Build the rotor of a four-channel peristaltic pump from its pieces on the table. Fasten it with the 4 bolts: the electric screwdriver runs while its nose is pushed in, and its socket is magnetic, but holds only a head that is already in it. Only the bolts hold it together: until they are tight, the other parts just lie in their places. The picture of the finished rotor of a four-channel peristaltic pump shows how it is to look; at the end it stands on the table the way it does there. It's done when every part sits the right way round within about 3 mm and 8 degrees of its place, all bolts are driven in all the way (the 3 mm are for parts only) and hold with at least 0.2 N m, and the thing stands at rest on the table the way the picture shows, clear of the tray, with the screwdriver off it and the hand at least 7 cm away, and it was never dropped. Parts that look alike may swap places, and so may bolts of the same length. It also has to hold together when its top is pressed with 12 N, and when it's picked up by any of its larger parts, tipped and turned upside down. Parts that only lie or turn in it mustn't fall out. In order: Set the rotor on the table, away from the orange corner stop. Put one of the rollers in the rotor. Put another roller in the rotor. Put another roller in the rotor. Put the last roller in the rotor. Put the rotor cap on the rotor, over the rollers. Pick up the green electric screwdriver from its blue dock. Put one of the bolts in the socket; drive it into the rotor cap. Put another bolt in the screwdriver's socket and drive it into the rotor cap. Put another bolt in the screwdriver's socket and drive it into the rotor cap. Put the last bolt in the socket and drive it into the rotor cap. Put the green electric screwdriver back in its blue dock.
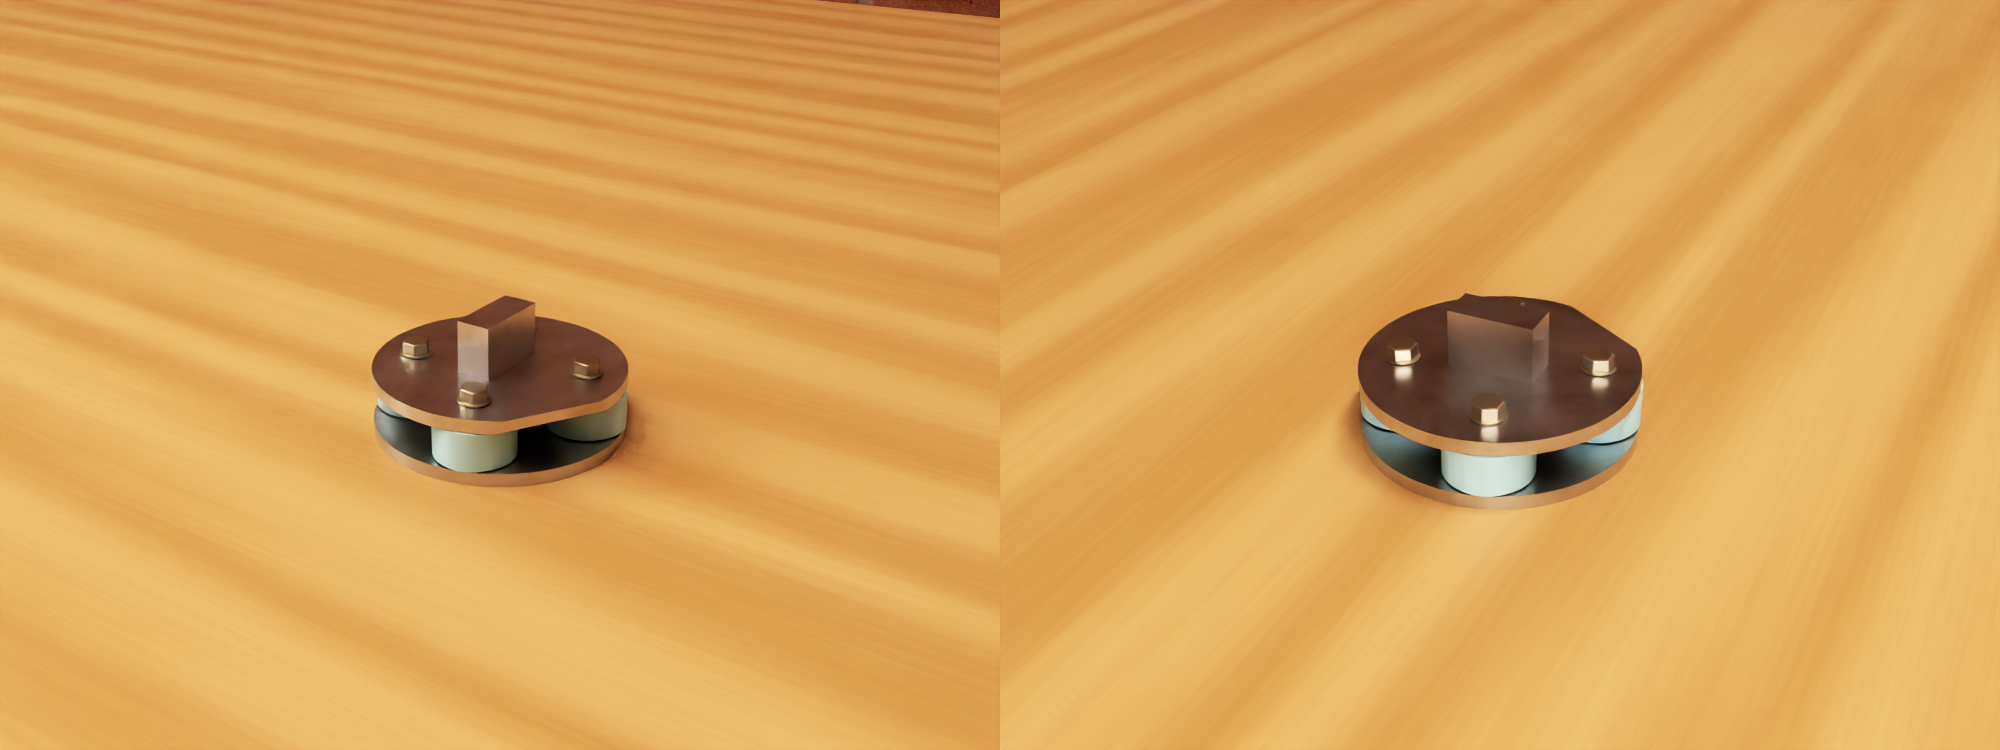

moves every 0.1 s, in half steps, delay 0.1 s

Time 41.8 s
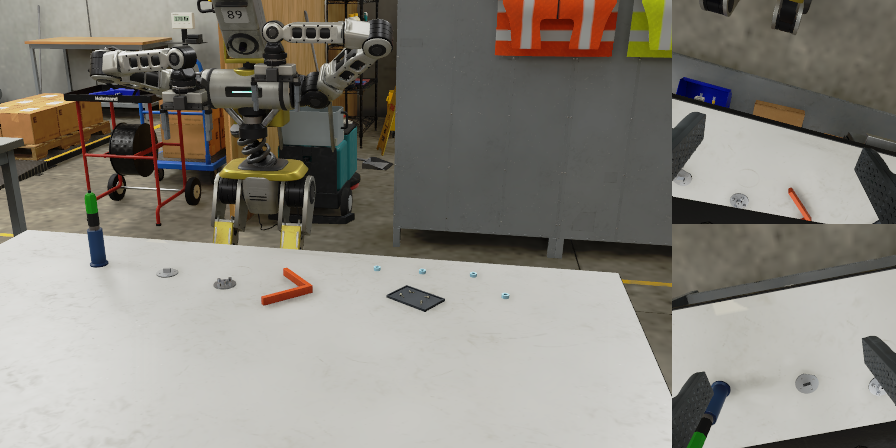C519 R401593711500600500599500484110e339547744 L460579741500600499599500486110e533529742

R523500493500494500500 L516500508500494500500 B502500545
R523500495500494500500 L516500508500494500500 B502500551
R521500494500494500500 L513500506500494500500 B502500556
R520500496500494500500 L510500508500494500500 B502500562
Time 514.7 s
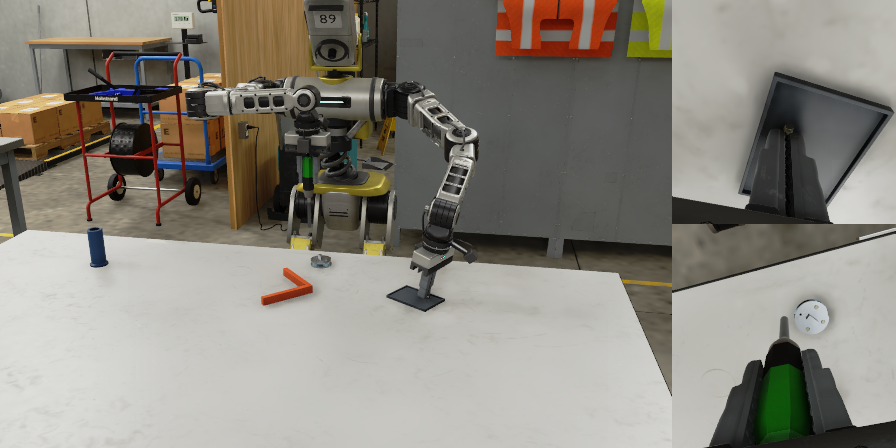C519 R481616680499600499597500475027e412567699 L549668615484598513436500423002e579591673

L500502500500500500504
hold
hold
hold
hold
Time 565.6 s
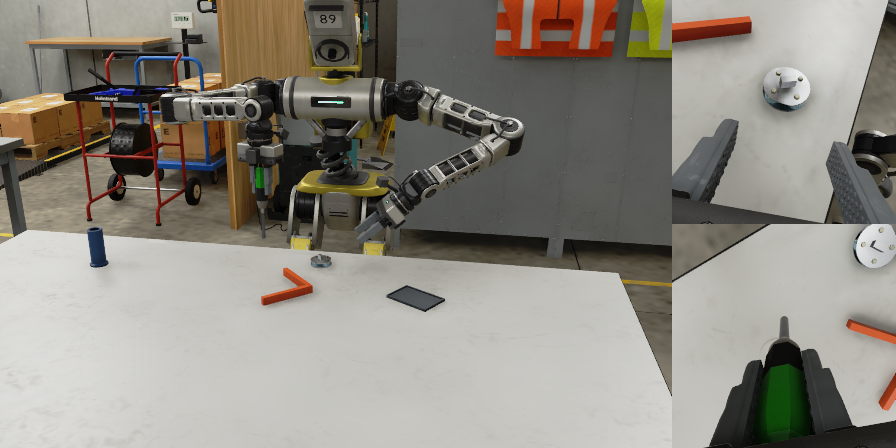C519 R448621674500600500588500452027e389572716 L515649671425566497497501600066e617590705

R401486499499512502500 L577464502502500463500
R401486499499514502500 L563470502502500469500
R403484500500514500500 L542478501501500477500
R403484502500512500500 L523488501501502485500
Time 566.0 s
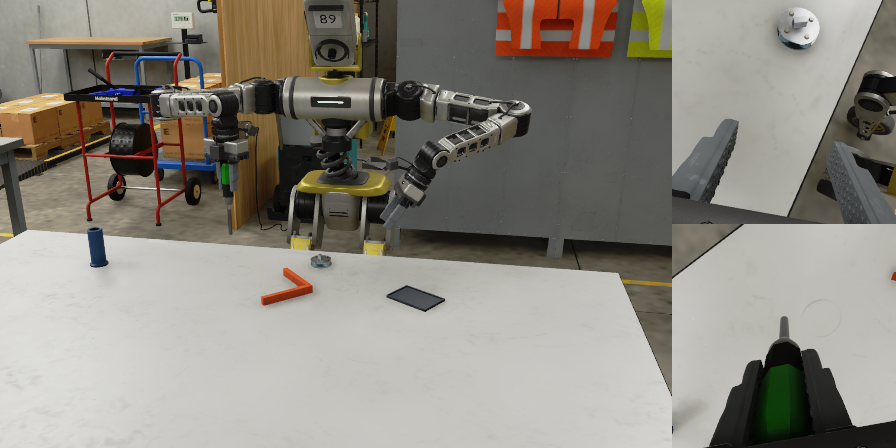C519 R424618675499600500582500443027e379571732 L533641671447585497496501600066e622580711

R401486501500512500500 L511496499
R401486499499514502500
R401484499499514502500
R401484501500512500500e490490530
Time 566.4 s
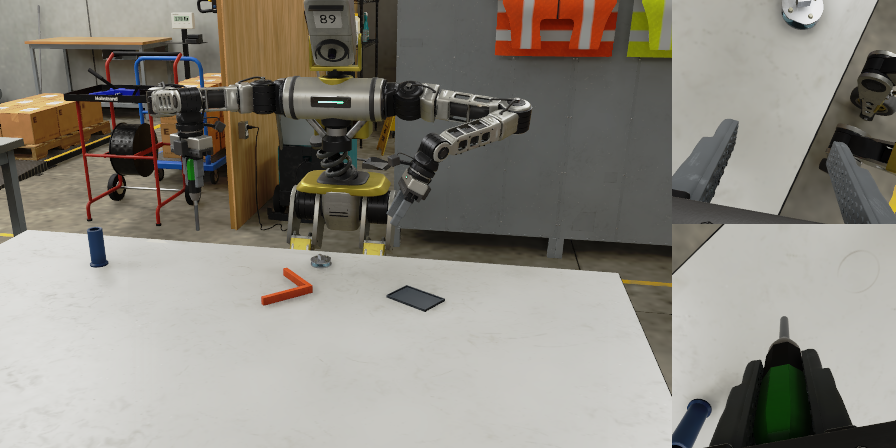C519 R402615675499600500576500435027e375571742 L535639671450587498497501600066e622580711

R401486501500512500500
R401486501499514502500
R400486503499514502500
R400484503499512502500
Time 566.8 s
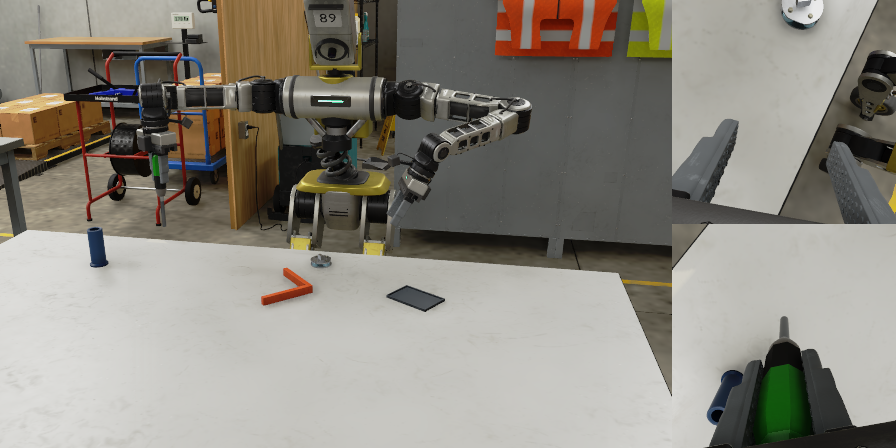C519 R380612675500600500569500428027e373570746 L535640671451587498497501600066e622579711

R403486502500510500500
R410488500500510500500
R418492499499508502500
R429494498
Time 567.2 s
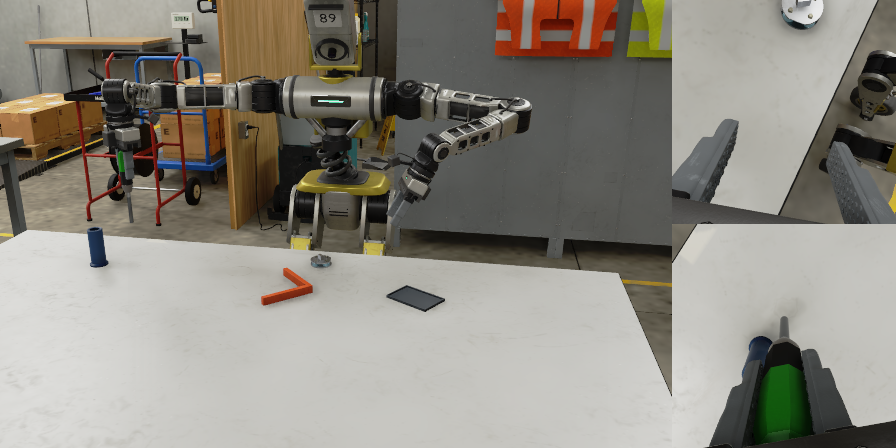C519 R360609676500600500563500423027e374569744 L535640671450587498497501600066e622579711

R434496497
R440498497
R447498495
R458496495
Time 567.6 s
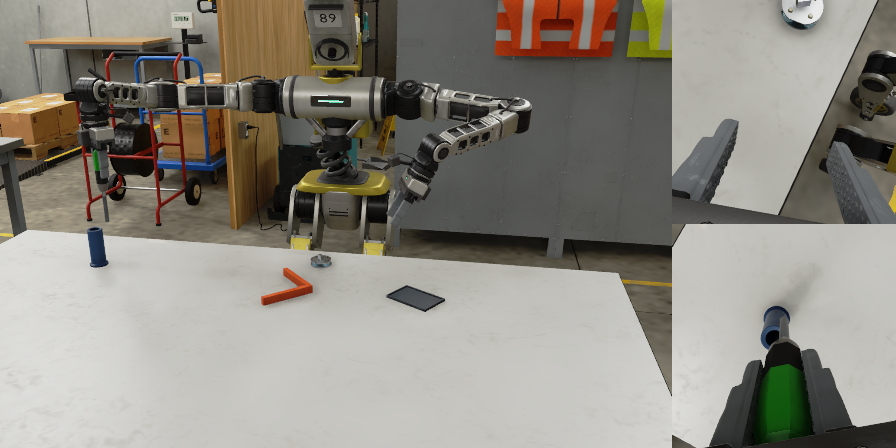C519 R345609676500600500563500422027e376567738 L535640671450587498497501600066e622579711

R470498496
R483500501
R494498500
R498498499
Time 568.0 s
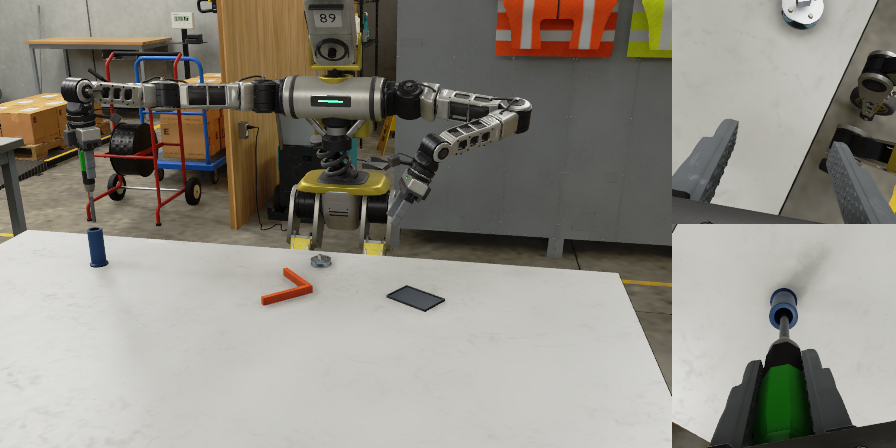C519 R340609675499600500563500422027e378567735 L535640671450587498497501600066e622579711

hold
hold
hold
hold
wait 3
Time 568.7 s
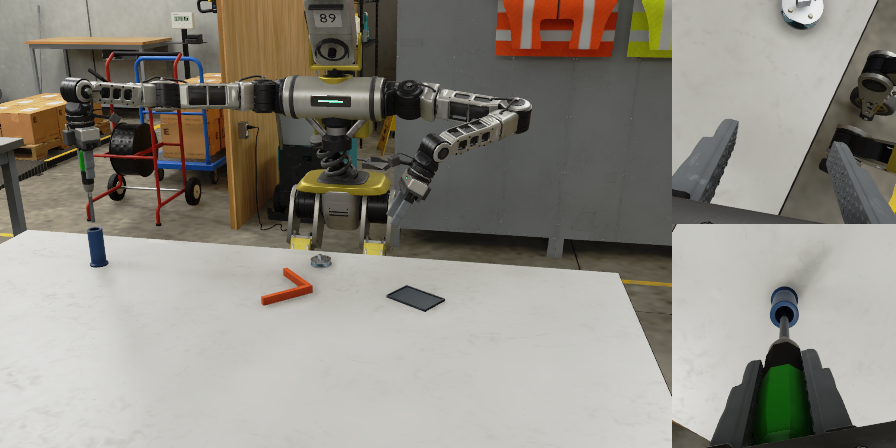C519 R340609675499600500563501422027e378567735 L535640671450587498497501600066e622579711

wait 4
R500502500
R500510500
R500518500
R500526500
R500536500
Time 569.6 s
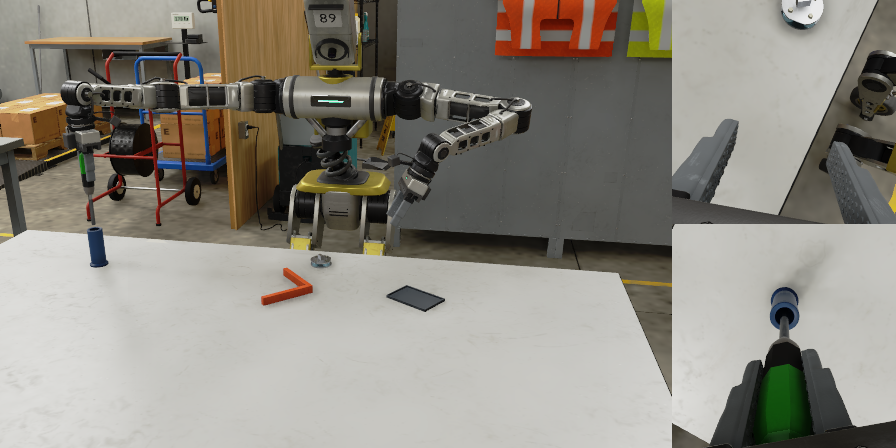C519 R340612675499600500563501422027e377568735 L535640671450587498497501600066e622579711

R502546501
R502552501
R500556500
R499554502
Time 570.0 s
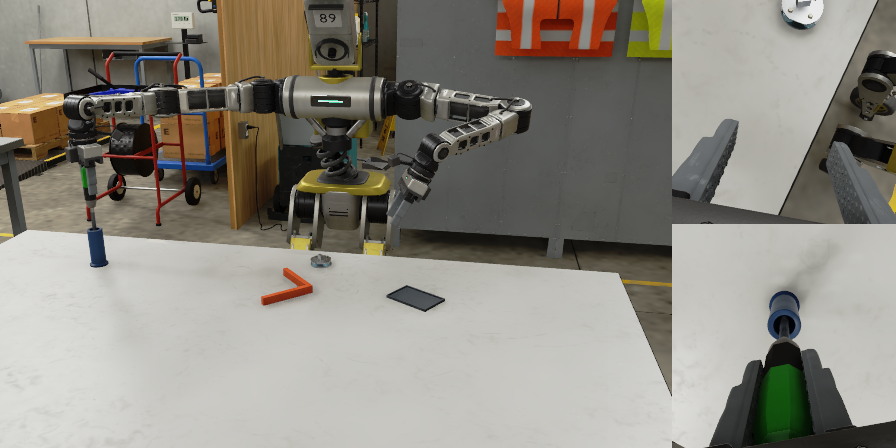C519 R340623675499600500563501422027e377573737 L535640671450587498497501600066e622579711

R499546502
R500538500
R500530500
R500522500
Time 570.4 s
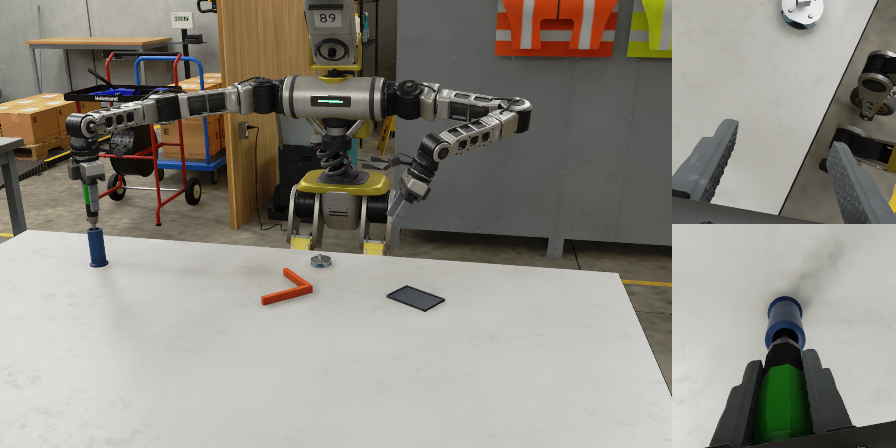C519 R340632675499600500563501422027e377576737 L535640671450587498497501600066e622579711

R500516500
R500512500
R500510500
R501506498
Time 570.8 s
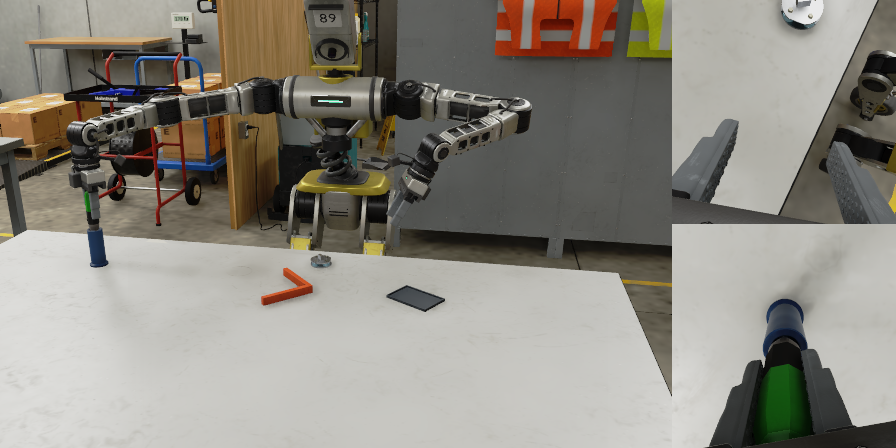C519 R339637675499600500563501422027e377578737 L535640671450587498497501600066e622579711

hold
R500500500
hold
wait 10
R500500500500500500529
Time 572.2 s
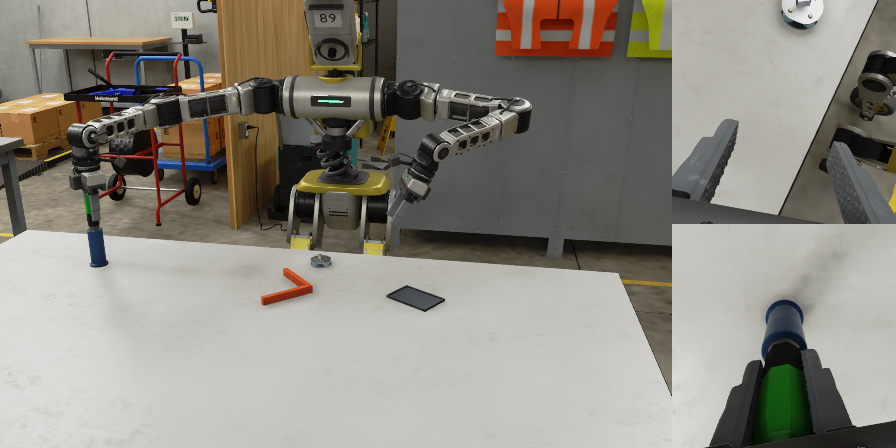C519 R340637675499600500563501422027e377578736 L535640671450587498497501600066e622579711

hold
hold
hold
hold
R500494500
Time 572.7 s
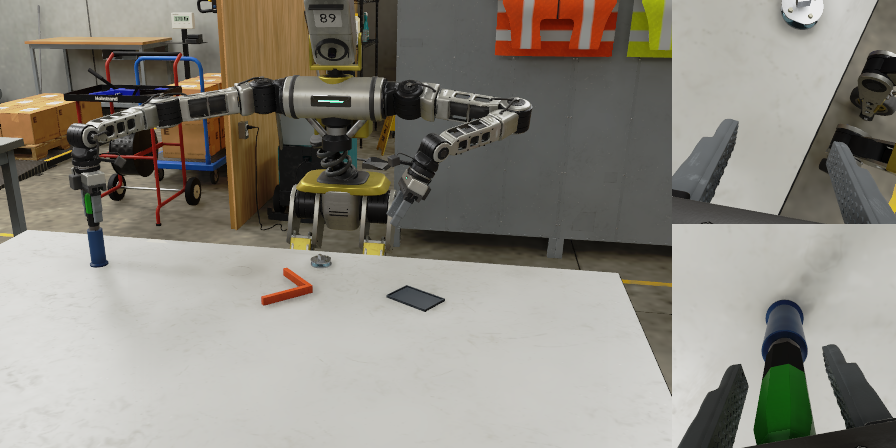C519 R340637675499600500563501422056e377578736 L535640671450587498497501600066e622579711

R500486500
R499468502
R499450502
R500436500
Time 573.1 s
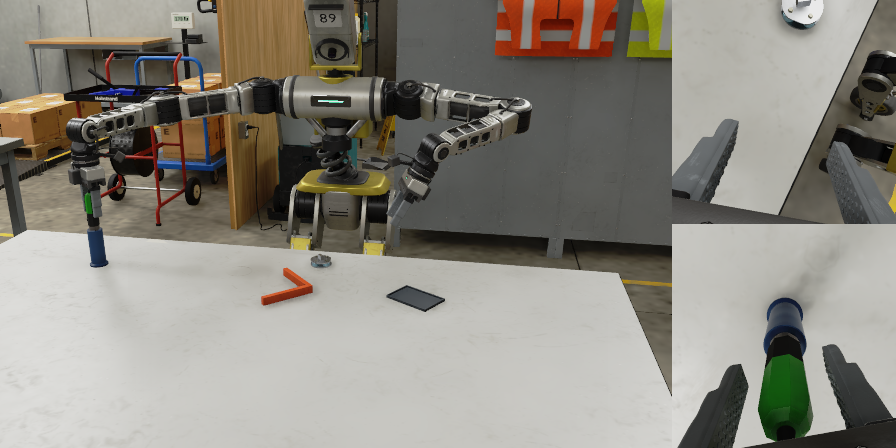C519 R339632675499600500563500422056e377577737 L535640671450587498497501600066e622579711

R500426500
R500428500
R500436500
R501452498
